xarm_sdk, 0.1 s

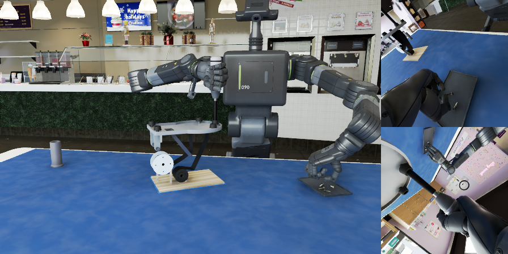R 554 -138 333, 99 2 -11, -3 99 -13, 0, tips 36 65 102, 19 36 72, 5 34 71, -9 29 67, -21 28 66. L 526 204 21, -13 5 -99, 31 95 1, 3, tips 17 -34 106, 18 -60 108, 6 -44 74, -10 -40 66, -21 -39 60. Base. Camera 1491 -43 381, -97 -17 -20, -18 98 -1
right.set_servo_cartesian([553.9, -138.1, 332.8, -128.0, 80.2, -126.5])
right.set_gripper_position(0)
right.move_thumb(36.0, 65.1, 102.3)
right.move_index(19.5, 35.5, 71.6)
right.move_middle(5.4, 34.0, 71.3)
right.move_ring(-8.8, 29.1, 67.1)
right.move_little(-21.3, 28.1, 66.4)
left.set_servo_cartesian([526.3, 203.7, 21.3, 179.7, -7.7, 161.7])
left.set_gripper_position(24)
left.move_thumb(17.4, -34.2, 106.3)
left.move_index(18.1, -60.1, 107.7)
left.move_middle(6.3, -43.7, 73.8)
left.move_ring(-10.1, -40.2, 65.7)
left.move_little(-21.4, -38.6, 59.9)
base.move(0.0, 0.0, 0.0)

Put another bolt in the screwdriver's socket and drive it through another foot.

right.set_servo_cartesian([555.1, -139.3, 327.8, -125.9, 80.7, -124.8])
right.move_thumb(33.9, 72.4, 97.7)
right.move_index(20.9, 44.5, 52.9)
right.move_middle(5.4, 42.9, 55.3)
right.move_ring(-10.8, 43.9, 54.2)
right.move_little(-22.7, 40.1, 45.4)
left.set_servo_cartesian([526.6, 203.4, 20.8, 179.7, -7.8, 161.7])
left.set_gripper_position(22)
left.move_thumb(17.1, -34.0, 106.2)
left.move_index(18.0, -59.8, 107.6)
left.move_middle(6.6, -43.3, 73.3)
left.move_little(-21.2, -38.6, 59.9)
